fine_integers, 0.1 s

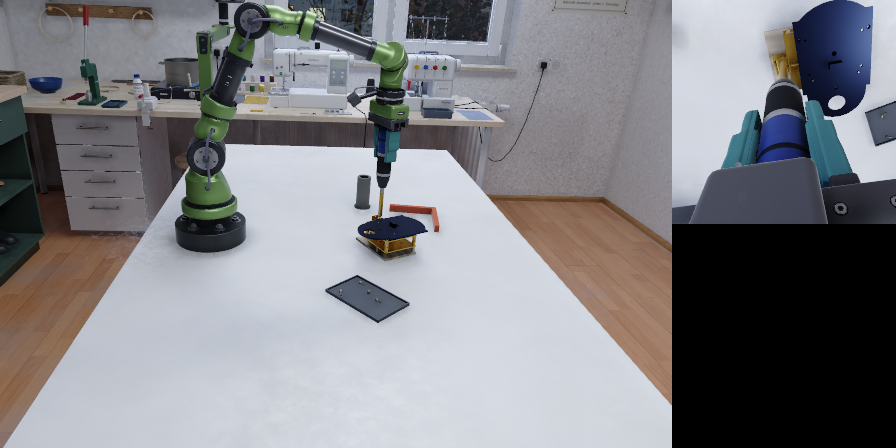R 417 3 224, 0 0 -100, 44 -90 0, 35. Camera 222 -1189 571, 7 91 -41, 100 -5 4
41652,255,22396,30590,7097,18,3502

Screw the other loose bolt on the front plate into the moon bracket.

41652,256,22146,30589,7098,20,0
